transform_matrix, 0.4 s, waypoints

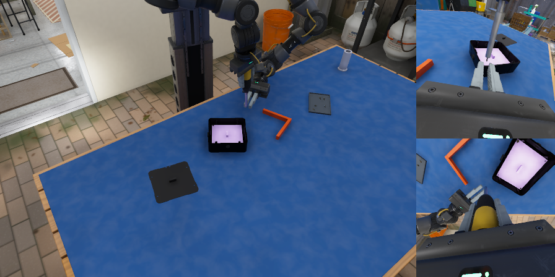R 467 42 237, -16 16 -97, 32 -92 -21, 36. L 425 83 86, 69 -69 -23, -70 -71 0, 10. Base. Camera 1324 -397 873, -68 23 -70, 33 94 -2
right matrix: 0.933 0.323 -0.162 0.467 0.348 -0.924 0.160 0.042 -0.098 -0.205 -0.974 0.237; gripper: 0.036
left matrix: 0.168 -0.705 0.689 0.425 -0.161 -0.709 -0.686 0.083 0.973 0.005 -0.232 0.086; gripper: 0.010
base: 0.000 0.000 0.000

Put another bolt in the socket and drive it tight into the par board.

right matrix: 0.940 0.338 -0.046 0.470 0.340 -0.939 0.054 0.035 -0.025 -0.067 -0.997 0.233; gripper: 0.000
left matrix: 0.385 -0.631 0.674 0.410 -0.043 -0.741 -0.670 0.121 0.922 0.229 -0.312 0.087
